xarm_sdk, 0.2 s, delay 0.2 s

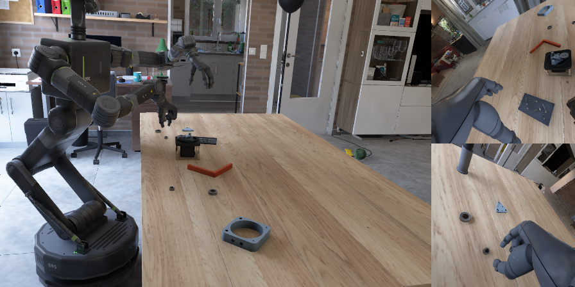R 367 174 81, 0 -1 -100, 29 96 -1, 15, tips 15 26 124, 15 68 126, 6 44 74, -10 40 66, -21 39 59. L 489 285 275, 0 -1 -100, -94 34 0, 96, tips 15 12 123, 21 -106 124, 4 -106 125, -13 -107 122, -28 -104 102. Base. Camera 1132 -1343 536, -30 90 -31, 94 33 5
right.set_servo_cartesian([367.0, 174.1, 80.7, -179.6, 0.0, 163.2])
right.set_gripper_position(136)
right.move_thumb(15.3, 25.7, 124.4)
right.move_index(15.4, 68.3, 125.8)
right.move_middle(6.3, 43.8, 74.4)
right.move_ring(-9.6, 40.1, 65.6)
right.move_little(-21.1, 39.0, 59.2)
left.set_servo_cartesian([488.7, 285.1, 274.8, -180.0, -0.5, -110.1])
left.set_gripper_position(850)
left.move_thumb(15.0, 12.0, 123.1)
left.move_index(21.1, -105.7, 124.2)
left.move_middle(4.0, -106.2, 125.3)
left.move_ring(-12.5, -106.9, 121.5)
left.move_little(-28.2, -104.4, 102.2)
base.move(0.0, 0.0, 0.0)

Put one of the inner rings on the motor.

right.set_servo_cartesian([364.8, 190.8, 45.4, -180.2, 0.0, 165.1])
right.move_thumb(15.2, 25.7, 124.7)
right.move_index(15.2, 68.5, 125.8)
right.move_middle(6.2, 43.8, 73.6)
right.move_ring(-9.7, 40.2, 65.6)
right.move_little(-20.8, 39.0, 59.3)
left.set_servo_cartesian([488.7, 284.9, 274.9, -180.0, -0.5, -110.1])
